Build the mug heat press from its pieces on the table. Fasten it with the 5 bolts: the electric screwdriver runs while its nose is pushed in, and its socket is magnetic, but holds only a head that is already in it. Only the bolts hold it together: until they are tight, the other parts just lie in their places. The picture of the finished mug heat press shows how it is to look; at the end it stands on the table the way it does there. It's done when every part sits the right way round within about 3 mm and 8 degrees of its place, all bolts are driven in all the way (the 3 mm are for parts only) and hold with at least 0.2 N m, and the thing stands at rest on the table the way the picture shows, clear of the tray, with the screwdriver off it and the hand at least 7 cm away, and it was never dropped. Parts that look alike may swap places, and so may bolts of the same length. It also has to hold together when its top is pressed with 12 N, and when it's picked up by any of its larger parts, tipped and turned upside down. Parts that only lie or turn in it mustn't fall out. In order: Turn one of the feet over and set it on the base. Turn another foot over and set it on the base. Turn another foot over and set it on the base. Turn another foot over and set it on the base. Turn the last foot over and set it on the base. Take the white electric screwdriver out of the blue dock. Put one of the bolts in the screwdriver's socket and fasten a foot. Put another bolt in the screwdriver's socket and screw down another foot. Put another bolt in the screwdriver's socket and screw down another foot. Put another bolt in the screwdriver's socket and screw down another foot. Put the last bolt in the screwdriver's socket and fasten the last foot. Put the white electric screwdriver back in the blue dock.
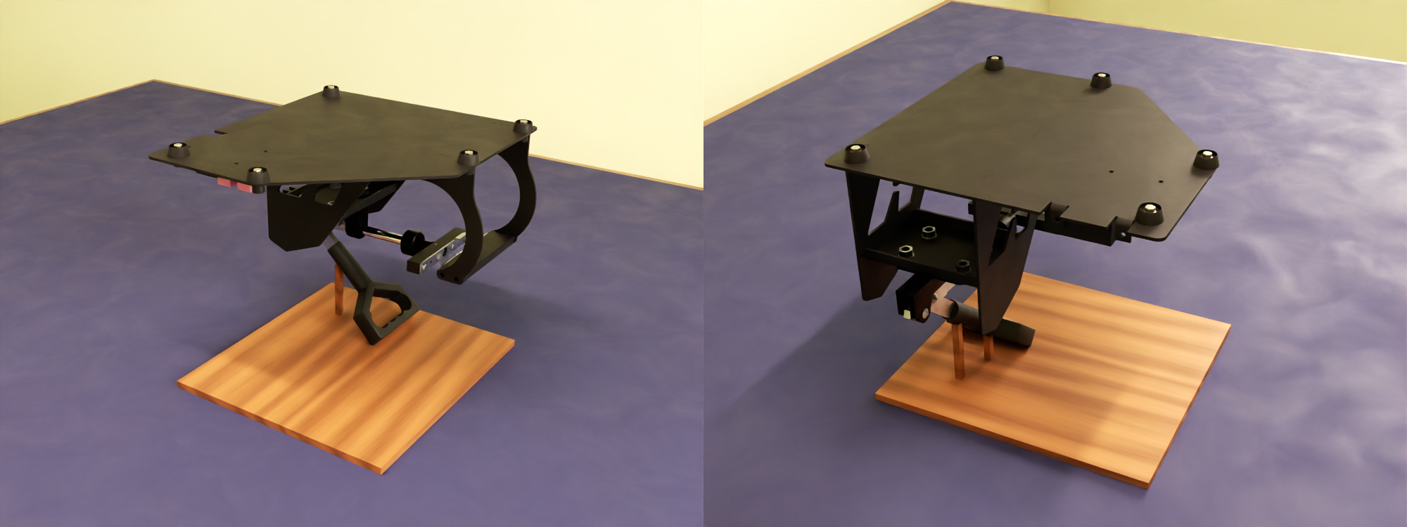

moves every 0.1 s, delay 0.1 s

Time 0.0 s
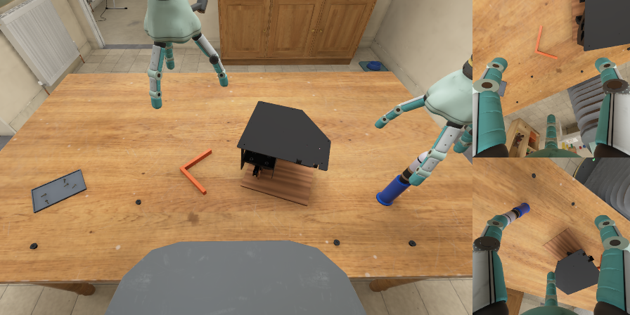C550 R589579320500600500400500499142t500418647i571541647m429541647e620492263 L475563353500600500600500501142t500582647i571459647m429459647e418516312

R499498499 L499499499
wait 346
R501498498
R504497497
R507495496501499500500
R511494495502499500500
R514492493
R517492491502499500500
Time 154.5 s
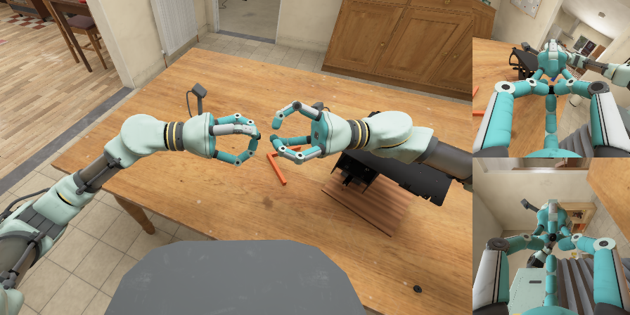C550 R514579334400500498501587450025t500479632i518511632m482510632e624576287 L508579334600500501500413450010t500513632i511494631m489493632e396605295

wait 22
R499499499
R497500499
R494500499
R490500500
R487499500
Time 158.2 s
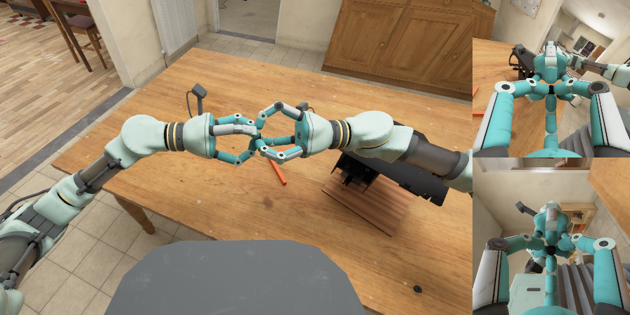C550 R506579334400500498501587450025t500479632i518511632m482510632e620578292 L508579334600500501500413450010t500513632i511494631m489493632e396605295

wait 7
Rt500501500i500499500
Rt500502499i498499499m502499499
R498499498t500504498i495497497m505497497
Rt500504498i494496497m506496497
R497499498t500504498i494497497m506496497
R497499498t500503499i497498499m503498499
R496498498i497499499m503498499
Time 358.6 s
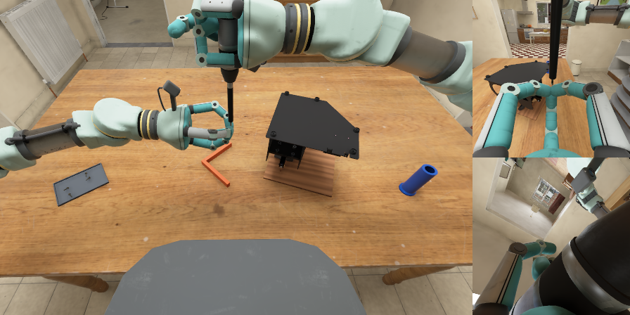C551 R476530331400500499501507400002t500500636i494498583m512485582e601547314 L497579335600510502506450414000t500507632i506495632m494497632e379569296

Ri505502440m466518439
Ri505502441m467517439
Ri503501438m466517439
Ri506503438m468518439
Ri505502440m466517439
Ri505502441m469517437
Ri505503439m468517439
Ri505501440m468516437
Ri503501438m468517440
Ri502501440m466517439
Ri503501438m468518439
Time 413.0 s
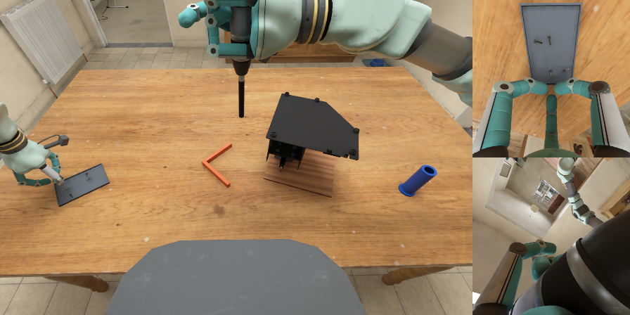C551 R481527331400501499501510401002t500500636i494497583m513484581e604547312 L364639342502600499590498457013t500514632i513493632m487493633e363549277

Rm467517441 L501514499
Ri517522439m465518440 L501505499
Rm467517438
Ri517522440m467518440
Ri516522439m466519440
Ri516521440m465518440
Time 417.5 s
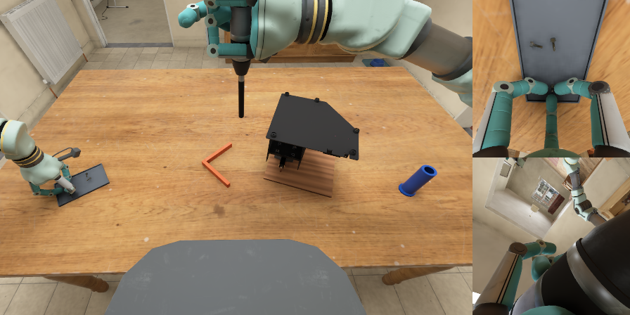C551 R480527331400501499501510401002t500500636i494497583m513484581e604547312 L364650343501600500592500461013t500514632i513493632m487493633e365555281

Ri516521440m466517440
Ri514521438m465518440
Ri516521440
Ri514521438m467517438
Ri516521440m466519440
Ri514521438m467518440
Ri516521440m466517441
Ri514521438m465518440 Li499501500m501500500
Ri516521440m467517438 L502499499t500499500
Ri514521438m467518440 L502500499
Ri516521440m466519440 Lt500497499i497502498m503502498
Ri514521438m465518440 L501500499t500496497i494503496m506503496
Ri516521440m468517438 Lt500495497i493504495m507504495
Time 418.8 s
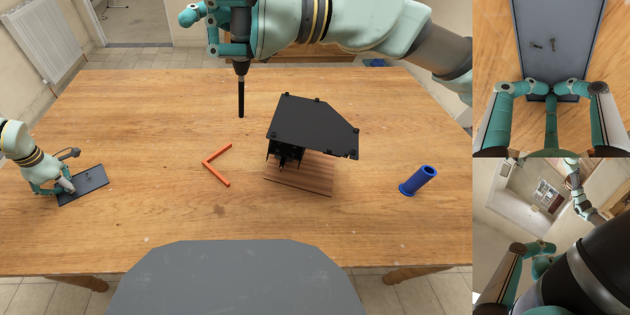C551 R480527331400501499501510401002t500500636i494497583m513484581e604547312 L364650343501600500592500461010t500513632i511494632m488494632e365555281

Ri514521438m465518440 Lt500497499i497502498m504502498
Ri516521440m466519440 L501499498t500497500i497502499m503502499
Ri514521438m465518441 Lt500499500i498500500m502501500
Ri516521440m466517440 L501499498t500497499i496501498m504502498
Ri514521438m465518440 L501500499i496502498m504502498
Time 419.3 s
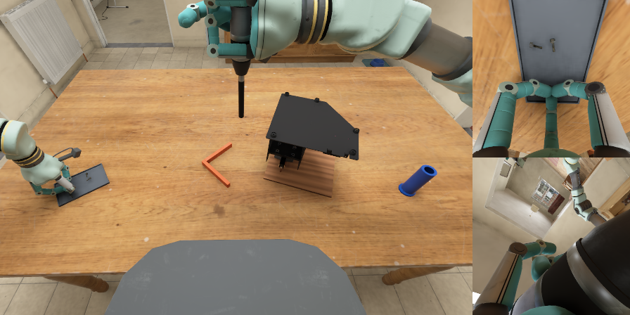C551 R481527331400501499501510401002t500500636i494497583m513484581e604547312 L364651342501600500592500461000t500508631i507497630m493496630e366555281

Ri516521440 Lm504502498
Ri514521438m467517438 Lt500499500i499501500m502501500
Ri516521440m466519440
Ri514521438m467518440
Ri516521440m466517441 Li498501500m503501499
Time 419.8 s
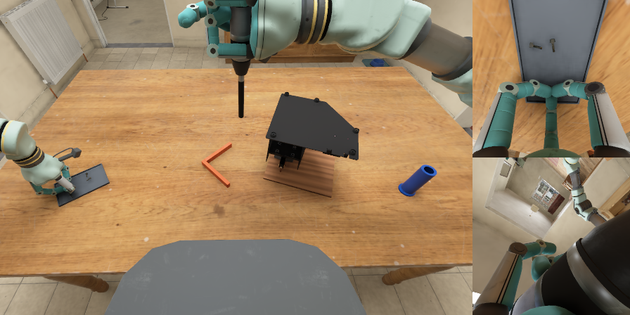C551 R480527331400501499501510401002t500500636i494497583m513484581e604547312 L364651343501600500592500461000t500508631i507497630m493496631e365555281

Ri514521438m465518440 Lt500497499i497501499m503502498
Ri516521440m467517438 Li496502499m504502498
Ri514521438m467518440 Lt500496498i495502498m505502497
Ri516521440m466519440
Ri514521438m465518440 L501499498m505503497
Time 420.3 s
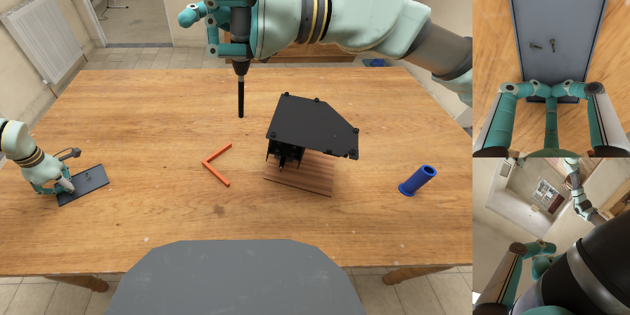C551 R480527331400501499501510401002t500500636i494497583m513484581e604547312 L364651343501600500592500461000t500508631i506497630m494497631e365555281

Ri516521440m468517438 L501498498
Ri514521438m465518440 Lt500497499i497502499m504502498
Ri516521440m466519440 L500497499t500498499i498501499m503501498
Ri514521438m465518441
Ri516521440m466517440 L501496499i497502499
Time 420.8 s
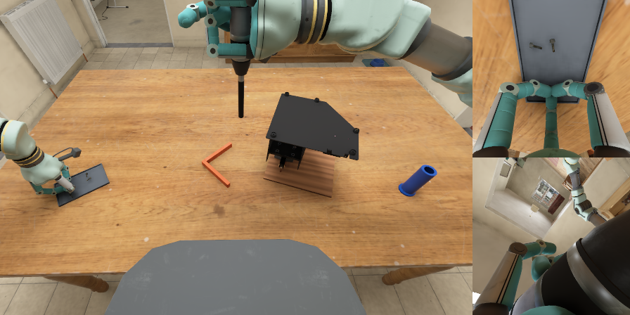C551 R480527331400501499501510401002t500500636i494497583m513484581e604547312 L364650343501600500592500461000t500508631i506496630m494497631e365555281

Ri514521438m465518440 Lt500497498i496502498m504502497
Ri516521440 L501496499t500496498m505503497
Ri514521438m467517438 L501496499i495503497
Ri516521440m466519440 L501498499m506503496
Ri514521438m467518440 Lt500496497i494503496
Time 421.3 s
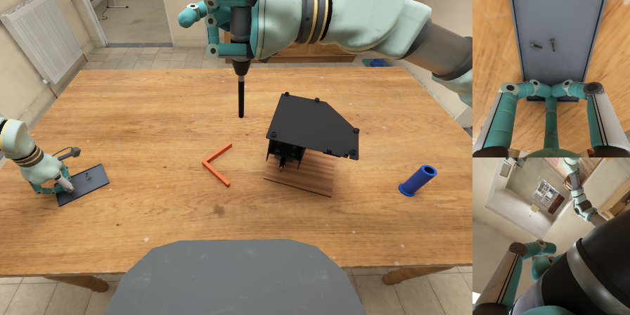C551 R481527331400501499501510401002t500500636i494497583m513484581e604547312 L364650343501600500592500461000t500507632i506496631m494496631e365555281

Ri516521440m466517441
Ri514521438m465518440
Ri516521440m467517438
Ri514521438m467518440
Ri516521440m466519440
Ri514521438m465518440
Ri516521440m468517438
Ri514521438m465518440
Ri516521440m466519440 L501500499
Ri514521438m465518441 L501502499
Ri516521440m466517440
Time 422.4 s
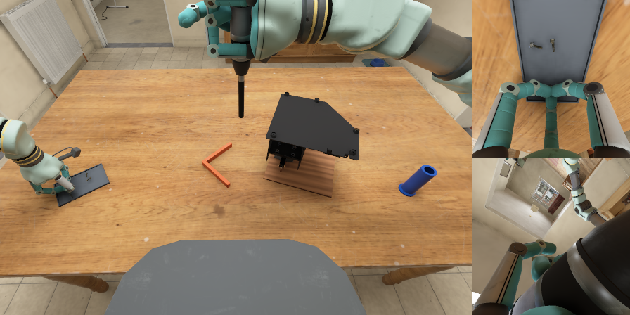C551 R481527331400501499501510401002t500500636i494497583m513484581e604547312 L364650343501600500592500461000t500507632i506496631m494496631e365555281

Ri514521438m465518440 Lt500496498i496503498m505503497
Ri516521440 L501500498t500498499i497502499m503502498
Ri514521438m467517438
Ri516521440m466519440 L500499498
Ri514521438m467518440 L500498498t500497498
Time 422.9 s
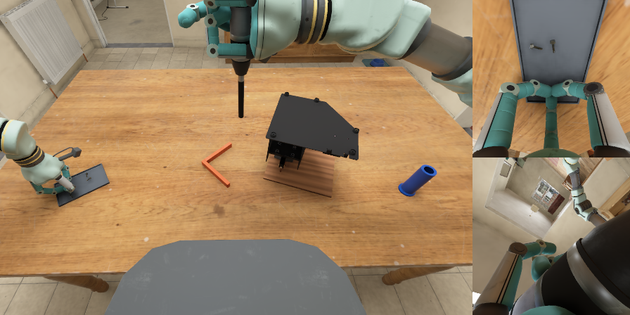C551 R480527331400501499501510401002t500500636i494497583m513484581e604547312 L364650343501600500592500461000t500508632i506497631m494497631e365555281

Ri516521440m466517441 Lt500496498i496502498m505502497
Ri514521438m465518440 L501497498i495503497m505503496
Ri516521440m467517438 Lt500495497i494503496m506503496
Ri514521438m467518440 L501497499
Ri516521440m466519440 L501496499
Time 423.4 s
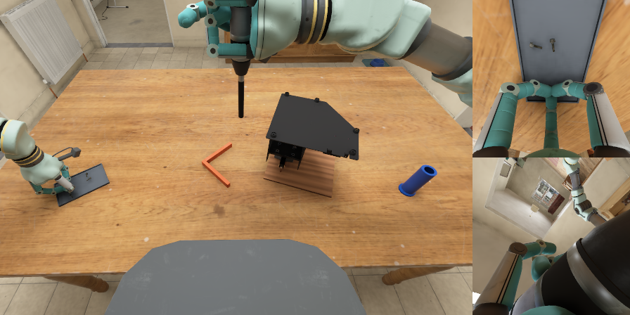C551 R480527331400501499501510401002t500500636i494497583m513484581e604547312 L364650343501600500592500461000t500507632i506496631m494496631e365555281

Ri514521438m465518440
Ri516521440m466519440
Ri514521438m465518440 L501497499
Ri516521440m467517438
Ri514521438m466518441
Ri516521440m465518440
Ri514521438m466518441
Ri516521440m467517438
Ri514521438m467518441
Ri516521440m466518440
Ri514521438
Ri516521440m467518441 Lt500497498i495503497
Ri514521438m465518440 Lt500501499i500500499m501500499
Ri516521440m467517438 Lt500506500i505497501m496497500
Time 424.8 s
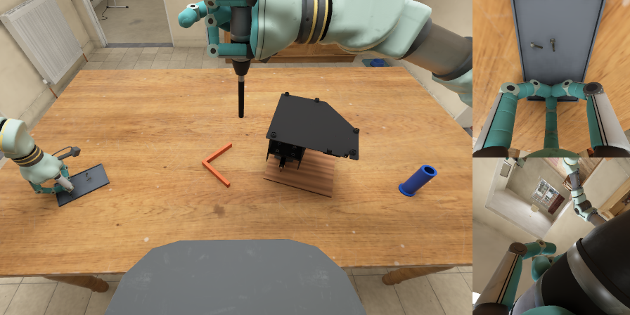C551 R481527331400501499501510401002t500500636i494497583m513484581e604547312 L364649343501600500592500461000t500507632i506496631m494496631e365555281

Ri514521438m467519440 Lt500507501i506496502m494496501
Ri516521440 Lt500505501
Ri514521438m466518440
Ri516521440m465518440
Ri514521438m465518441 Li501500500
Ri516521440m467517438 L501499498
Ri514521438m466518441 L501500498
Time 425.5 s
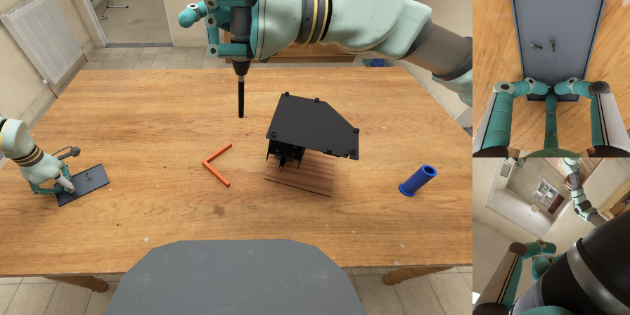C551 R480527331400501499501510401002t500500636i494497583m513484581e604547312 L364650343501600500592500461013t500514633i512493633m488492633e365555281

Ri516521440m465518440 L501498497
Ri514521438m466518441 L500492498
Ri516521440m467517438 L501487498
Ri514521438m467518441 L501484499
Ri516521440m466518440 L502484498
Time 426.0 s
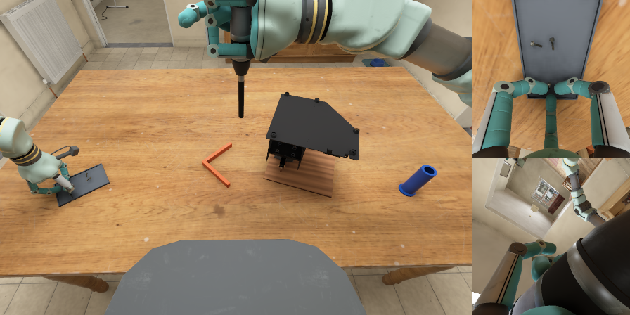C551 R480527331400501499501510401002t500500636i494497583m513484581e604547312 L364648342501600500592500461013t500514633i513493633m488492633e365554280

Ri514521438 L501484498
Ri516521440m467517438 L501487499
Ri514521438m466518441
Ri516521440m465518440 L501495499
Ri514521438m466519440
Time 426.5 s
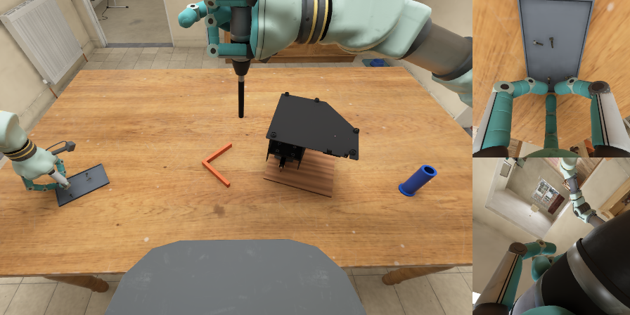C551 R480527331400501499501510401002t500500636i494497583m513484581e604547312 L364643342500600500592500461013t500514633i513493633m488492633e364552279

Ri516521440m465518441
Ri514521438m466517440
Ri516521440m465518440
Ri514521438
Ri516521440m467517438
Ri514521438m466519440
Ri516521440m467518440
Ri514521438m466517441
Ri516521440m465518440
Ri514521438m467517438
Ri516521440m467518440
Ri514521438m466519440
Ri516521440m465518440
Ri514521438m466519440
Ri516521440m465518440
Ri514521438m467517438
Ri516521440m466518441
Ri514521438m465518440
Ri516521440m466518441
Ri514521438m467517438
Ri516521440m467518441
Ri514521438m466518440
Ri516521440
Ri514521438m467517438
Ri516521440m466518441
Ri514521438m465518440
Ri516521440m466519440 L501499499
Ri514521438m465518441 L501501499
Ri516521440m466517440 L501503499
Ri514521438m465518440 L501504499
Ri516521440 L501504500
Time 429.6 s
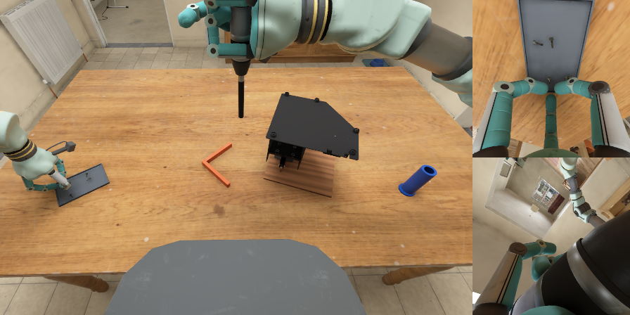C551 R481527331400501499501510401002t500500636i494497583m513484581e604547312 L364644342501600500592500461013t500514633i513493633m488492633e364552279

Ri514521438m467517438 L500504500
Ri516521440m466519440 L500505500
Ri514521438m467518440 L500505501
Ri516521440m466517441 L500505501500501500500
Ri514521438m465518440 L500504501
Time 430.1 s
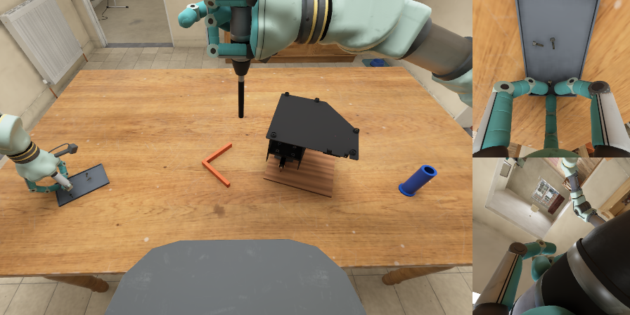C551 R480527331400501499501510401002t500500636i494497583m513484581e604547312 L364647343501600500592500461013t500514633i513493633m488492633e365553280

Ri516521440m467517438 L501504500
Ri514521438m465518440 L501504499
Ri516521440m466518440 L501504499
Ri514521438 L501504499
Ri516521440m465518440 L501504499
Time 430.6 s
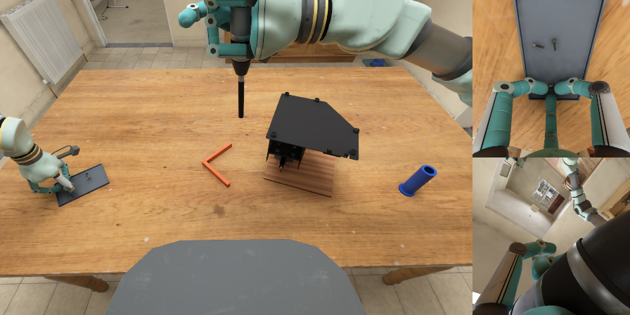C551 R480527331400501499501510401002t500500636i494497583m513484581e604547312 L364649343501600500592499460013t500514633i513493633m488492633e366555281

Ri514521438m465518441
Ri516521440m467517438 L500501498
Ri514521438m466518441 L500500498
Ri516521440m467517438 L500500498
Ri514521438m466517440 L500500498
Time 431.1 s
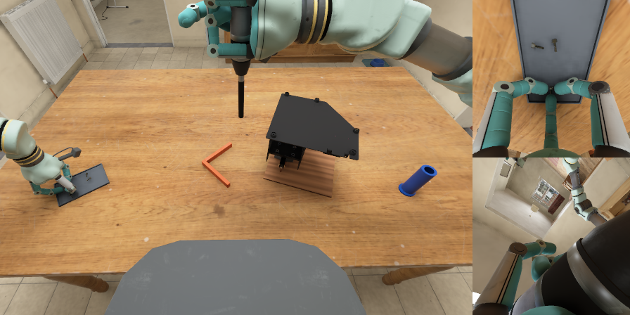C551 R481527331400501499501510401002t500500636i494497583m513484581e604547312 L364651343501600500592499460013t500514633i513493633m488492633e366556281

Ri516521440m465518440 L501500498
Ri514521438m467517438 L501500499
Ri516521440m467518440 L501501499
Ri514521438m466519440 L501498499
Ri516521440m465518440 Lm499500501
Ri514521438m466519440
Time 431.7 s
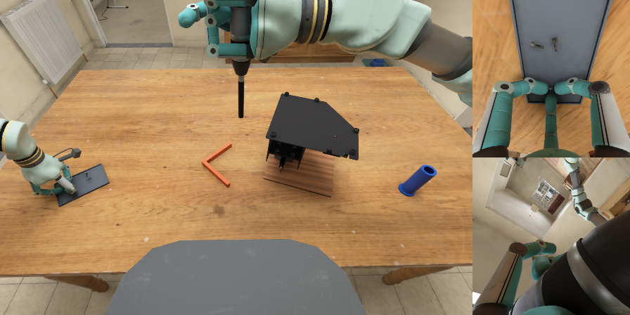C551 R480527331400501499501510401002t500500636i494497583m513484581e604547312 L364651343501600500592500460012t500514633i512493633m488493632e366556282

Ri516521440m465518440
Ri514521438m467517438 Lm499500501
Ri516521440m466518441
Ri514521438m465518440
Ri516521440m466518441
Ri514521438m467517438 Lm498500501
Ri516521440m466518441
Ri514521438m467517438 Lm499500501
Ri516521440m466519440 L501499499t500499500i499500500m500500501
Ri514521438m465518440 L501501499t500498500i498501500m502501500
Ri516521440m468517438 Lt500498499i497502499m503501499
Ri514521438m465518440 Lt500496498i495503497m505503497
Ri516521440m466519440 L502501499t500495497i493504495m506503496
Ri514521438m465518440 Lt500500501i501500501m499499502
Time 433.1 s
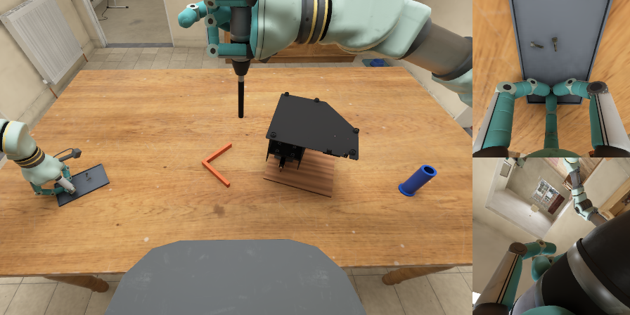C551 R480527331400501499501510401002t500500636i494497583m513484581e604547312 L363652343500600500592500460005t500511631i509495631m491495631e366556282

Ri516521440m466519440
Ri514521438m466518440 Lt500501502i502499502m498498503
Ri516521440m467517438 Lt500499500i498501500m501500500
Ri514521438m467518441 Lt500497498i495503497m503502497
Ri516521440m466518440 L500501499t500496497i493504496m506504496
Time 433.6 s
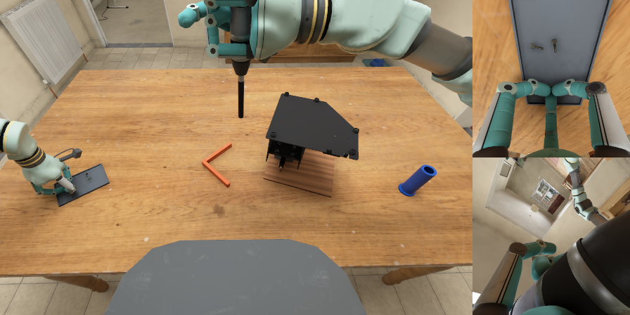C551 R480527331400501499501510401002t500500636i494497583m513484581e604547312 L364652343501600500592500460003t500510632i508495631m492495631e366556282

Ri514521438 Lm505503497
Ri516521440m467517438 L501501499t500499500i498501499m502501500
Ri514521438m466518441
Ri516521440m465518440 Li498502499
Ri514521438m466519440
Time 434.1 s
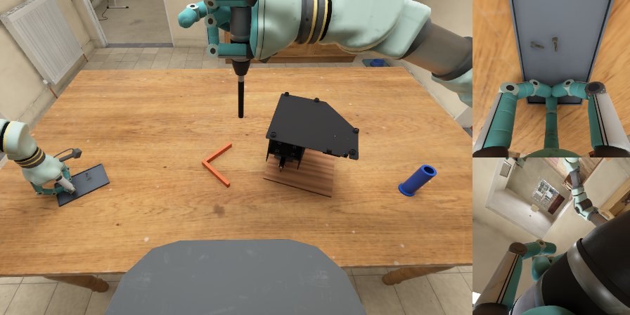C551 R480527331400501499501510401002t500500636i494497583m513484581e604547312 L363652343500600500592500460000t500509631i506496631m493496630e366557282

Ri516521440m465518441
Ri514521438m466517440 L501500499t500498499
Ri516521440m465518440 Li498502498m503500499
Ri514521438m466518441 L502499499
Ri516521440m465518440
Ri514521438m467517438 L501498499
Ri516521440m466518440 L501497498t500498500
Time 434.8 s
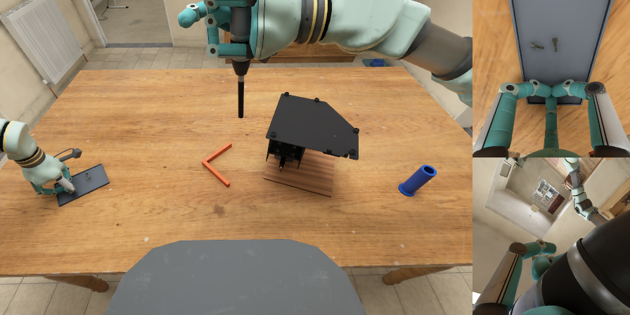C551 R480527331400501499501510401002t500500636i494497583m513484581e604547312 L364652343500600500592500460000t500509631i506496631m493496631e366557282

Ri514521438m467518441
Ri516521440m465518440 L501496499i497502498
Ri514521438m467517438 L501495499t500498499m503502499
Ri516521440m465518441
Ri514521438m467517438
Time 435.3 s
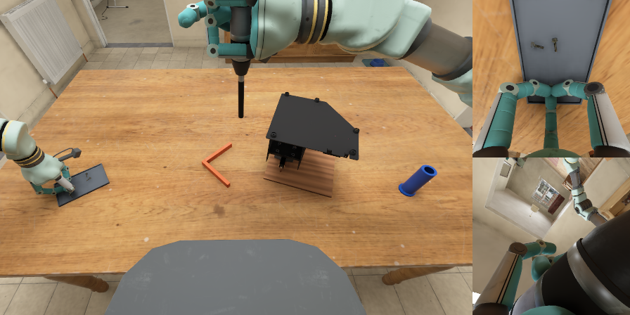C551 R480527331400501499501510401002t500500636i494497583m513484581e604547312 L364651343501600500592499460000t500508632i507496632m494496631e366556281

Ri516521440m467519440 Li496502498
Ri514521438m465518440 L500498499
Ri516521440 Lm503502498
Ri514521438m467517438 Lt500497499
Ri516521440m466519440
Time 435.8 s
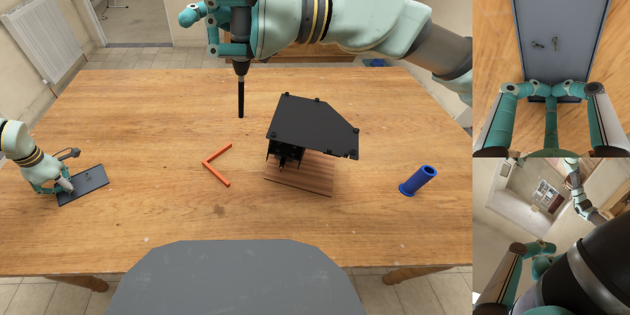C551 R481527331400501499501510401002t500500636i494497583m513484581e604547312 L363651343501600500592499460000t500508632i507496632m494496631e366556281

Ri514521438m467518440
Ri516521440m466519440 Li496503497
Ri514521438m466518441 Lt500497498
Ri516521440m467517438
Ri514521438m467519440
Ri516521440
Ri514521438m466518440
Ri516521440m465518440
Ri514521438m466518441 L502497499
Ri516521440m465518440 L502496499
Ri514521438m466519440 L502494499
Ri516521440m467518440 L501490499
